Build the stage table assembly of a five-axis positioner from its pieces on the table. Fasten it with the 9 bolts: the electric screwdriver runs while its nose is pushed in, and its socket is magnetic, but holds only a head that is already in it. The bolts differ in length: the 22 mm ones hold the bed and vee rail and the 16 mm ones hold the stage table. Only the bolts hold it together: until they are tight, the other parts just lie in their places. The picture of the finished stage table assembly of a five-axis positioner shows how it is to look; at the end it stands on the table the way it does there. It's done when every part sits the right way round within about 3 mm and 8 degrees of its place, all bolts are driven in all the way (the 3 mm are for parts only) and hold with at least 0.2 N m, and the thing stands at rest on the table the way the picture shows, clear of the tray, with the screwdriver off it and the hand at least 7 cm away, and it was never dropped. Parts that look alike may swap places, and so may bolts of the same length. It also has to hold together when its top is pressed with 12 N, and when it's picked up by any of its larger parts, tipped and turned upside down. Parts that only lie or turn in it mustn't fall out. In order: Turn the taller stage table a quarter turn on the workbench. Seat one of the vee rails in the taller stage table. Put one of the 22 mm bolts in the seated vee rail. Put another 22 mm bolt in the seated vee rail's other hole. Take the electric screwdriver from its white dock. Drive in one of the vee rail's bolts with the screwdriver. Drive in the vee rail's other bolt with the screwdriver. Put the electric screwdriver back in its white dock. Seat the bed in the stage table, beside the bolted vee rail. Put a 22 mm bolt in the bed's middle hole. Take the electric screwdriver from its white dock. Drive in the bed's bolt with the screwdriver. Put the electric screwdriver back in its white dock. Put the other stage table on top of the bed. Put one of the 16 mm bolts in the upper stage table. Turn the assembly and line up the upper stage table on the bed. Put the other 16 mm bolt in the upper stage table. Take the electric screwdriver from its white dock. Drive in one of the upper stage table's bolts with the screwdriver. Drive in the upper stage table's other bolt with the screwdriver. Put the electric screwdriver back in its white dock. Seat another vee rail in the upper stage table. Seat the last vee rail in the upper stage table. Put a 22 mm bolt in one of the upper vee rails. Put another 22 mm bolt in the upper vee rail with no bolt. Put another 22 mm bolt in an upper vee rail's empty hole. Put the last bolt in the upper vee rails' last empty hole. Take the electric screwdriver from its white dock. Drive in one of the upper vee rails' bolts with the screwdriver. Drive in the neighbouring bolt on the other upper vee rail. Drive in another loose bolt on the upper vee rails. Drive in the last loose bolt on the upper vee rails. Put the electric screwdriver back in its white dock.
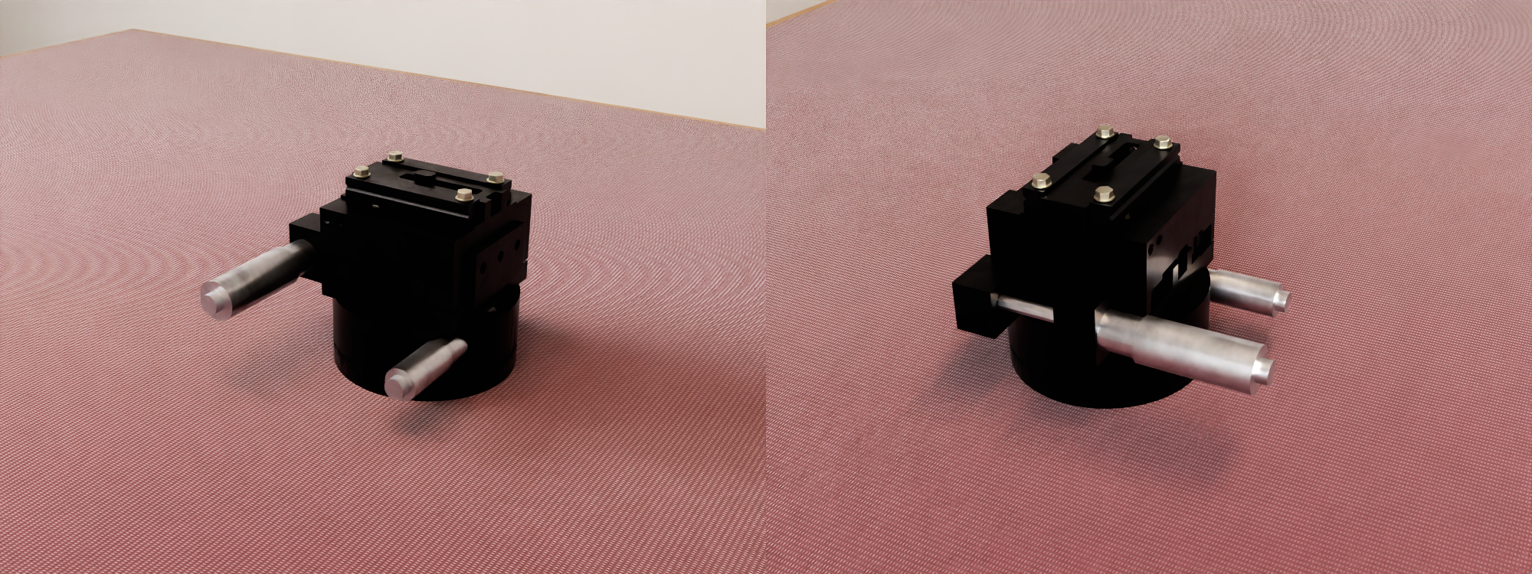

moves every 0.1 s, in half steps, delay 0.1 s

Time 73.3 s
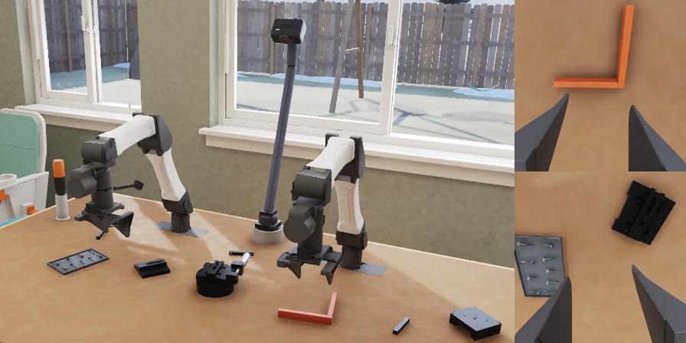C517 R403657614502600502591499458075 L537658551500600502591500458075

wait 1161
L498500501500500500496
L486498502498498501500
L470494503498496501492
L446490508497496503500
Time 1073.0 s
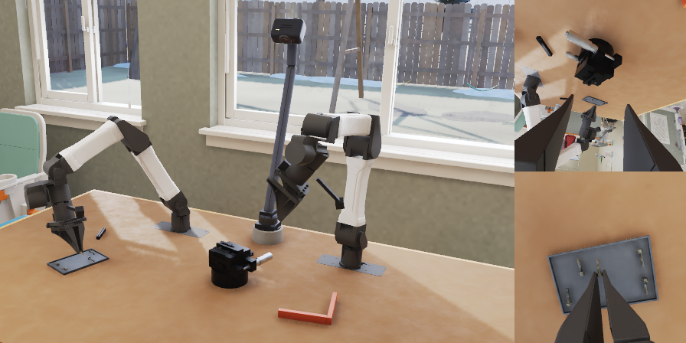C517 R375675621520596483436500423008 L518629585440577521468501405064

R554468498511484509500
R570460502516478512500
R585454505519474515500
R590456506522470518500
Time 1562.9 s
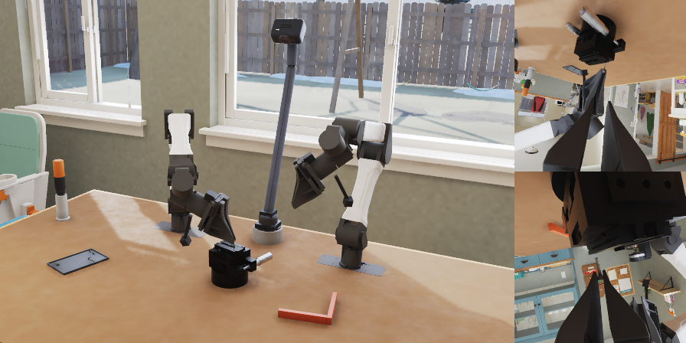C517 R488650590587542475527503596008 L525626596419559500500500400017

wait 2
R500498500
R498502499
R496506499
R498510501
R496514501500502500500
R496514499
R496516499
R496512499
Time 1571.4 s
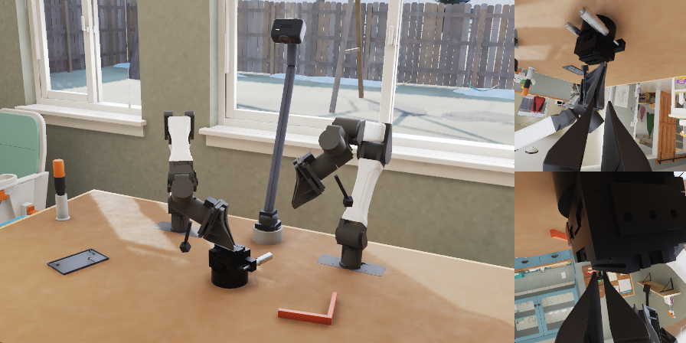C517 R488655590587542475526503596008 L525626596419559500500500400017

hold
hold
hold
R502504499
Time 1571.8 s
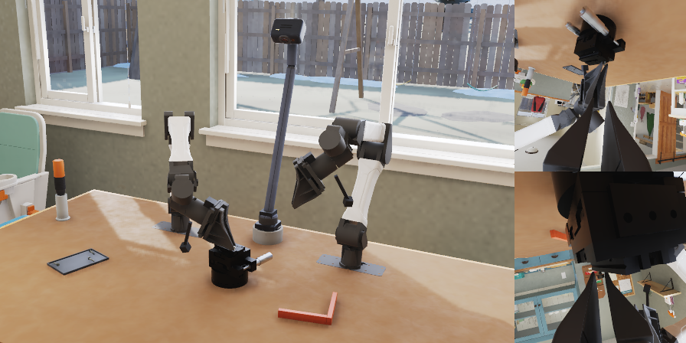C517 R488655590587542475526503596012 L525626596419559500500500400017

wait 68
R498498501
R492486502
R489474505
R481462506
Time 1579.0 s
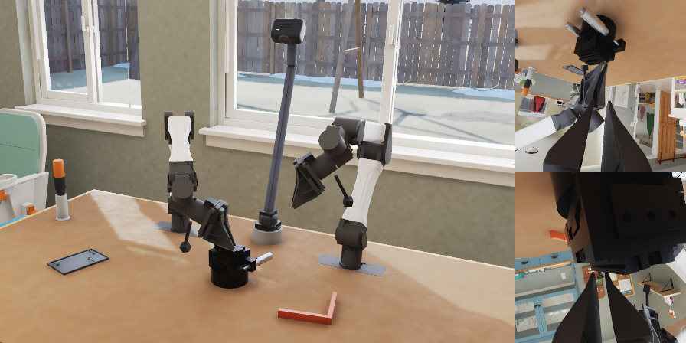C517 R488655590587542475526502596012 L525626596419559500500500400017

R469456501498502501500
R456458494497506505500
R437478479500512513500
R417506462501520523500
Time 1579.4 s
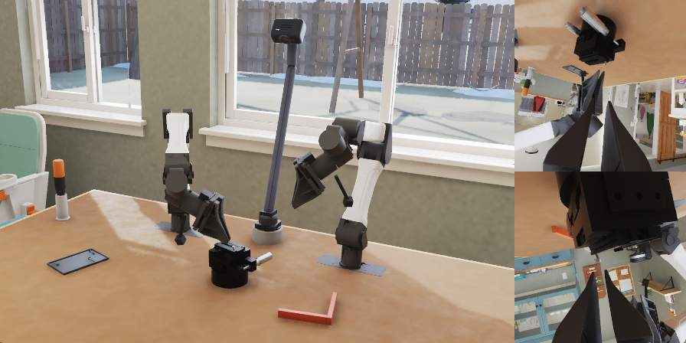C517 R483650591587543474528502596012 L525626596419559500500500400017

R400528453503526530500
R389544450507530536500
R383550458509530537500
R376550465512528538500
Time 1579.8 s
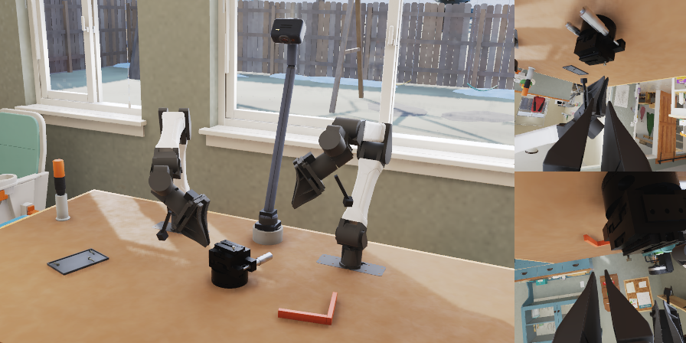C517 R468652584575556464539506592012 L525626596419559500500500400017

R371546475512526538500
R369542483514524540500
R369540494516524539500
R371538504518522538500
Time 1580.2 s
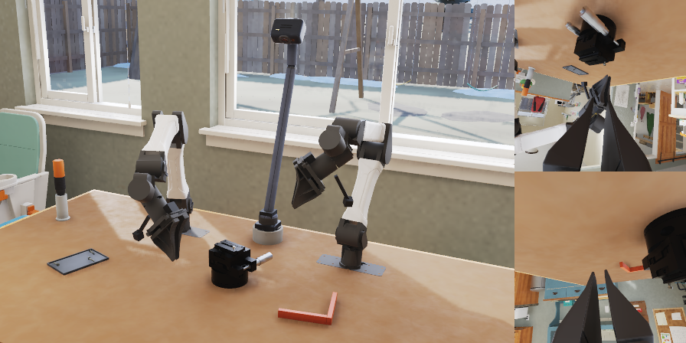C517 R446661579554574458552510585012 L525626596419559500500500400017

R370536512520520538500
R368532519522518537500
R367528524524516537500
R371526531526516536500
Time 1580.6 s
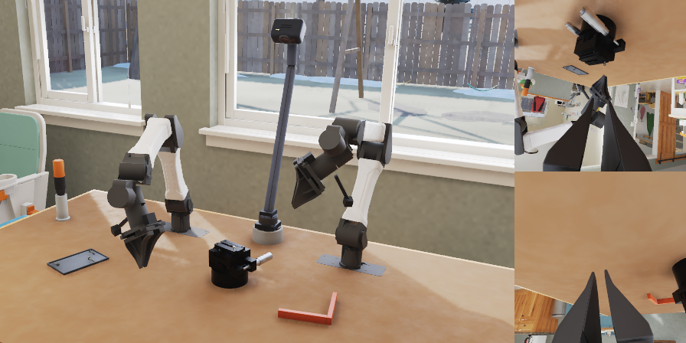C517 R425667581530588462559514579012 L525626596419559500500500400017

R374524538528514536500
R374520547529512535500
R374516553531510534500
R373510557533510532500
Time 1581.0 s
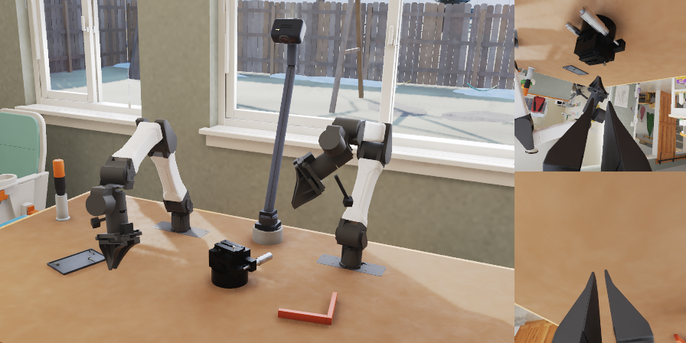C517 R403671587508597475563515576012 L525626596419559500500500400017

R375504563535508531500
R378498566538508530500
R384494571540506528500
R387492574541504525500
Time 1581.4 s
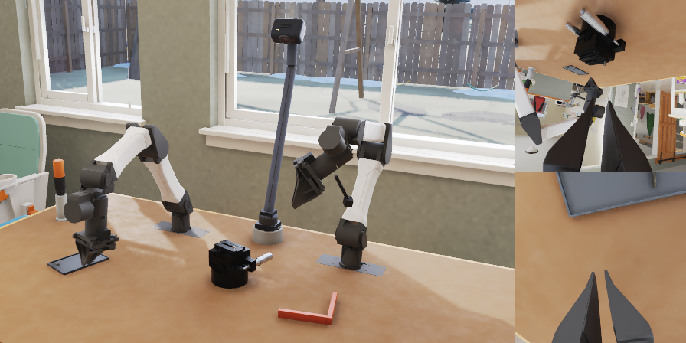C517 R382672597488599495564512576012 L525626596419559500500500400017

R396492576538504522500
R411494571535504519500
R434504558527502515500
R455522539519502509500
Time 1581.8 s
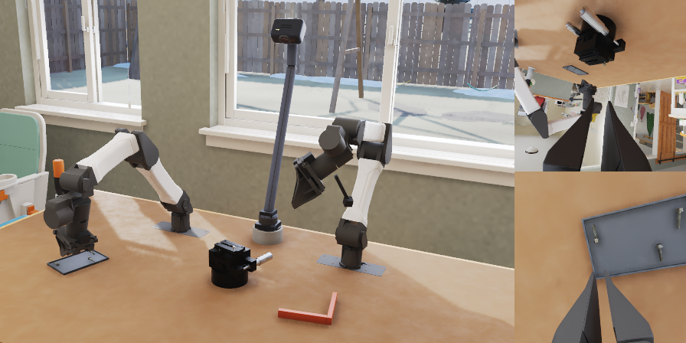C517 R364670610475595518565503576012 L525626596419559500500500400017

R475532522
R489538512
R496530507
R497520505
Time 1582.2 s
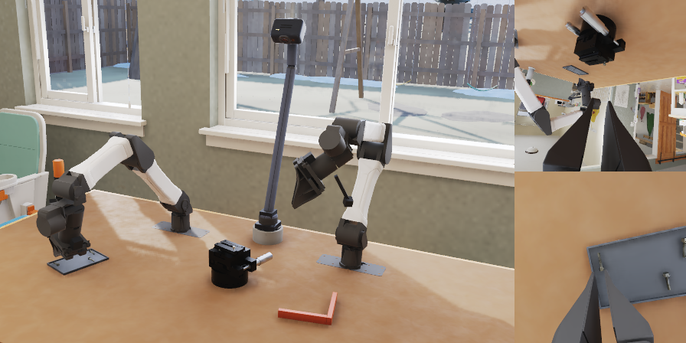C517 R358674614471593525566500575012 L525626596419559500500500400017

hold
hold
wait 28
R499518502
R502528501504498501500
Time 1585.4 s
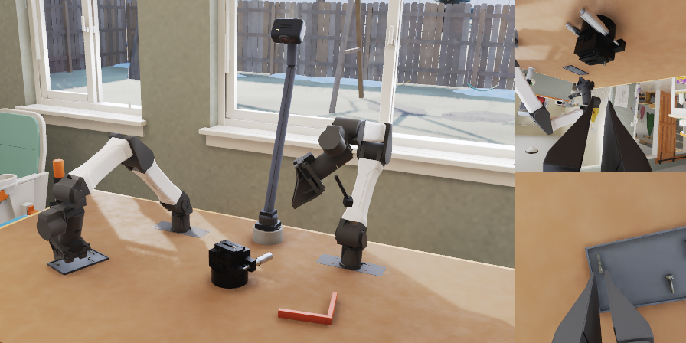C517 R358675614471593525566500575012 L525626596419559500500500400017

R501532502504496501500
R501526502
R505512503
R507500504500498500500
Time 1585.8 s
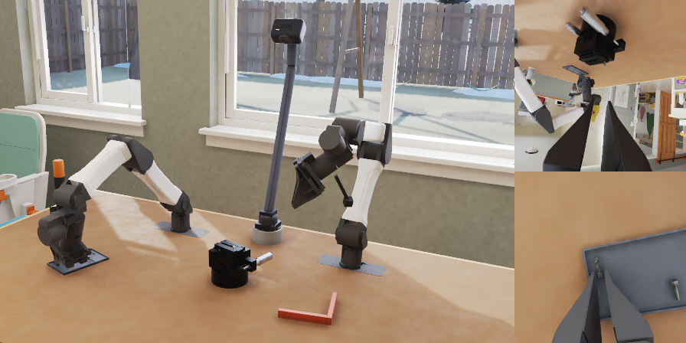C517 R359680614471592526565499576012 L525626596419559500500500400017

R506496506
hold
R499502502
R495510504498502501500
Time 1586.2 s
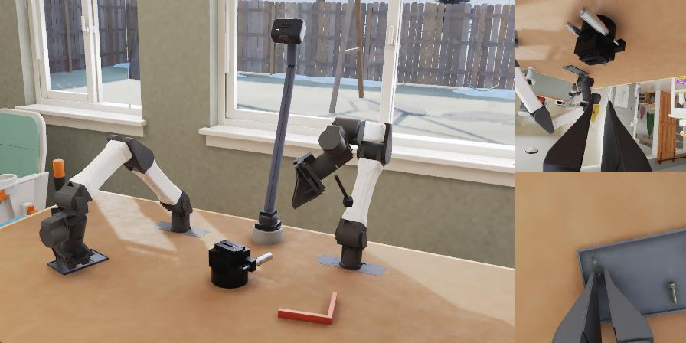C517 R359680615471592526565498576012 L525626596419559500500500400017

R495510504
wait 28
R495506504500502500495
hold
hold
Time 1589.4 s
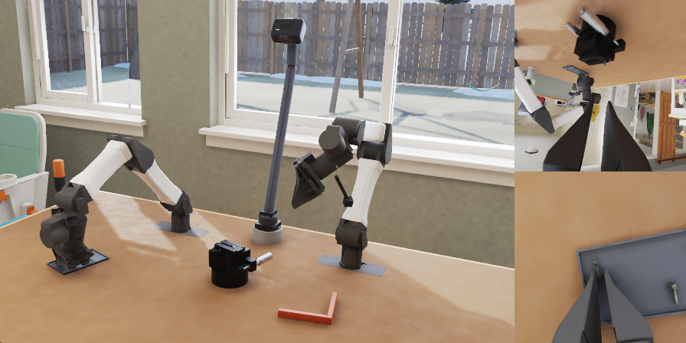C517 R359681616471592526565499576012 L525626596419559500500500400017

hold
R497500503
R498486501500500500497
R498472501500500500504
R498460499
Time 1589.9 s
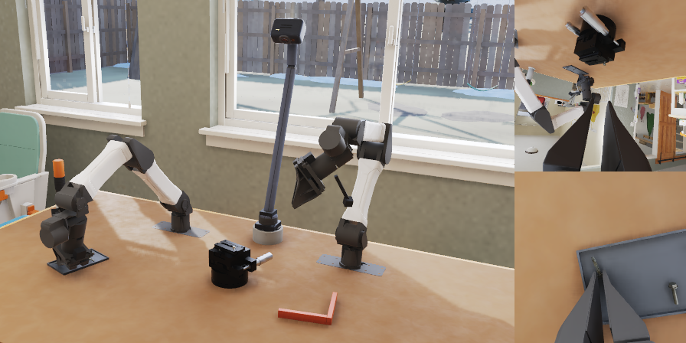C517 R359681616471592526565498576008 L525626596419559500500500400017

R499456498
R499458498
R499468498
R499480498498500501500
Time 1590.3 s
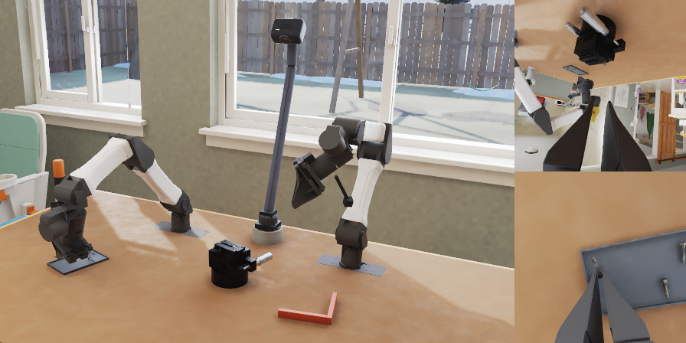C517 R360675616471592527565498576008 L525626596419559500500500400017

hold
hold
R499490498
hold
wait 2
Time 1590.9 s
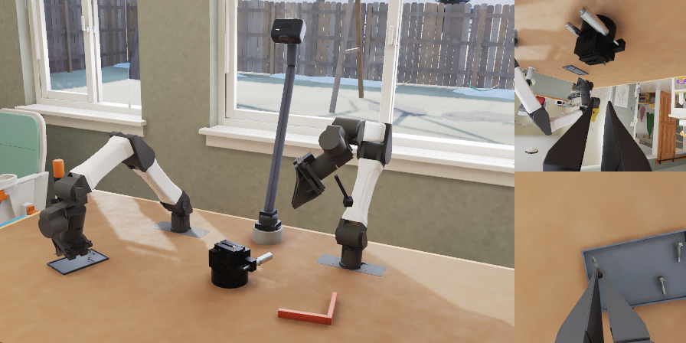C517 R360674616471592527565498576008 L525626596419559500500500400017

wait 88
R503490497
R515484495492500502500
R529476493487502504500
R551470495481504506500
R570468495476508505500
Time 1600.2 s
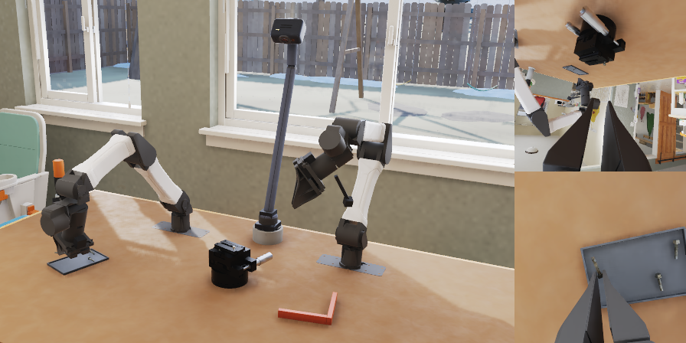C517 R361672615470592524565501576008 L525626596419559500500500400017

R589468496470510505500
R600470492463510503500
R602472479457510503500
R600476465454510499500
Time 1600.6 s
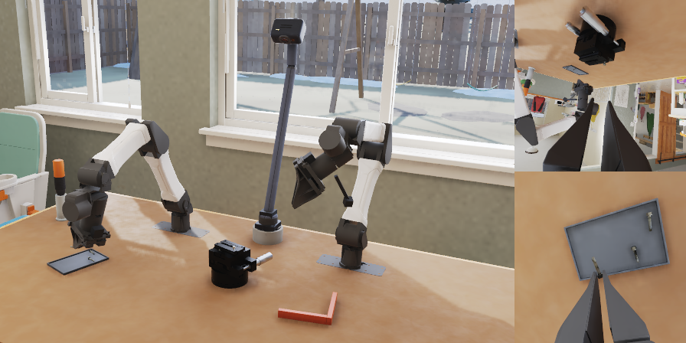C517 R375666614468594510568515571008 L525626596419559500500500400017

R596480452455510497500
R597482447456510493500
R601482446455510489500
R604480450455508484500
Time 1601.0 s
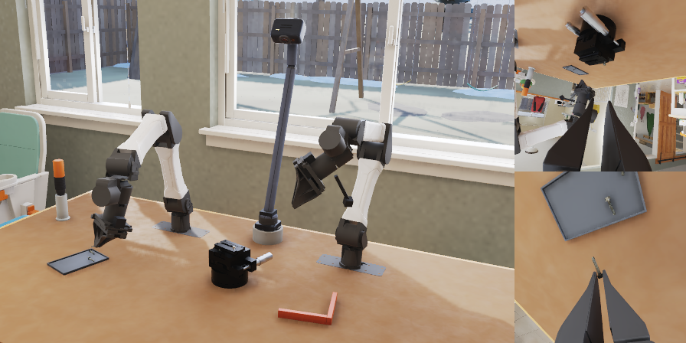C517 R391663607469594487573532561008 L525626596419559500500500400017

R609478454457506482500
R613476459458506479500
R617478464459506477500
R618478470461504474500
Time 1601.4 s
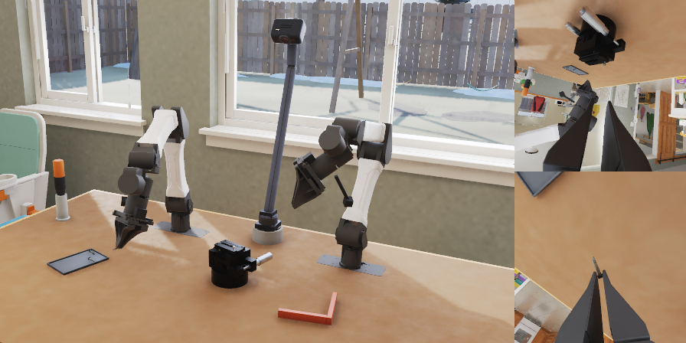C517 R410660598477590464579539548008 L525626596419559500500500400017

R619476478463502469500
R617472485465500467500
R617468492469500466500
R618468497471498465500
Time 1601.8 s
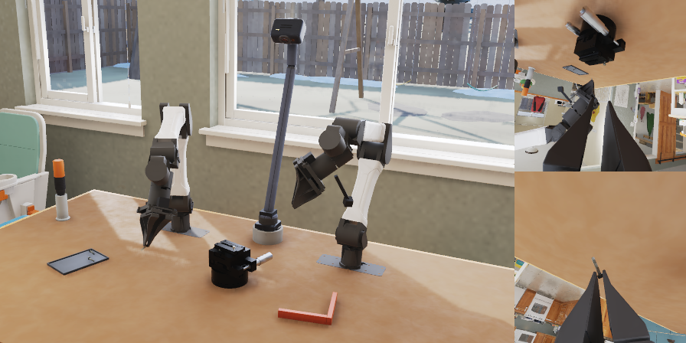C517 R430656594491583445586535538008 L525626596419559500500500400017

R621466505472496463500
R621464511475496459500
R618464518477494459500
R619464520479492458500
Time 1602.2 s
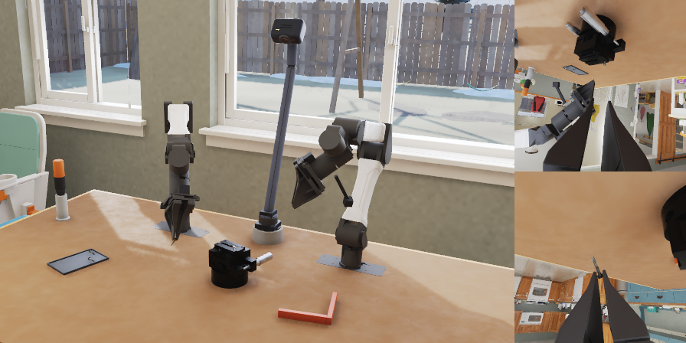C517 R450650594509573432591521534008 L525626596419559500500500400017

R621468520483490457500
R621472513485488457500
R621480505488488455500
R619488499490488459500
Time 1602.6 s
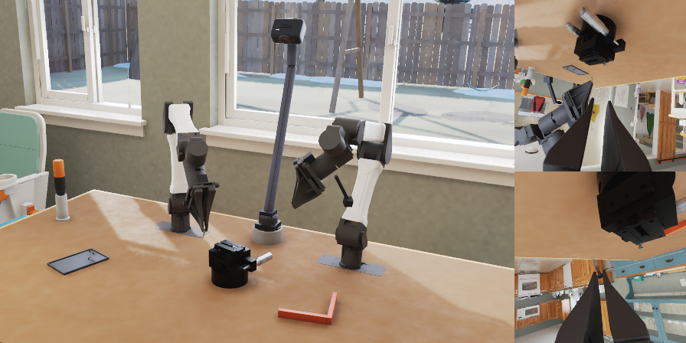C517 R470644596529560425593502538008 L525626596419559500500500400017

R608494498493488462500
R594504499495488470500
R563522502498490480500
R537534503
